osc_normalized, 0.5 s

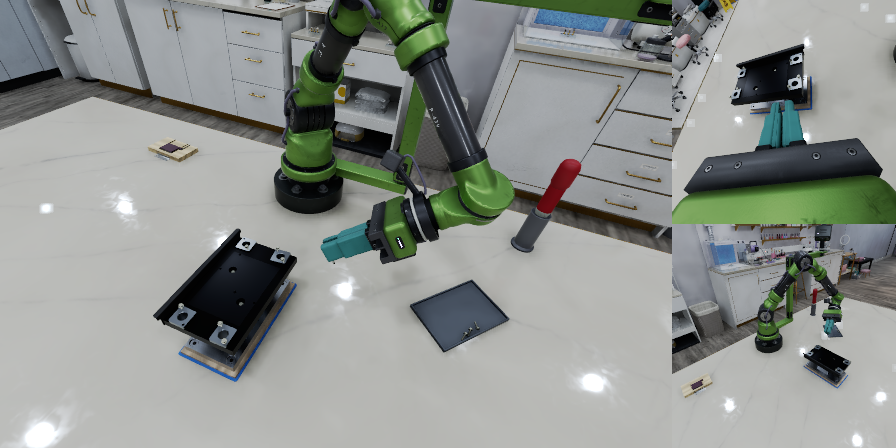R 282 177 143, 29 -80 -53, -95 -20 -23, 6. Camera 607 294 500, -70 -25 -67, -38 92 6

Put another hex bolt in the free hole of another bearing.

[0.018, -0.695, 0.033, -0.482, 0.088, 0.121, 1.00]
